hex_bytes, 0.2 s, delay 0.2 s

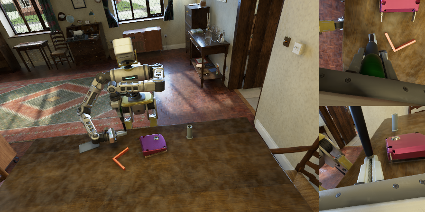R -351 882 973, 91 17 38, 38 0 -92, 5. L -347 708 976, 1 100 0, 2 0 -100, 34. Base. Camera 987, -6 57 82, 99 11 0

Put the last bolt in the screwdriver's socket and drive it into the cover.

80A80F808800800800FFF800800800800800800C7C800800800
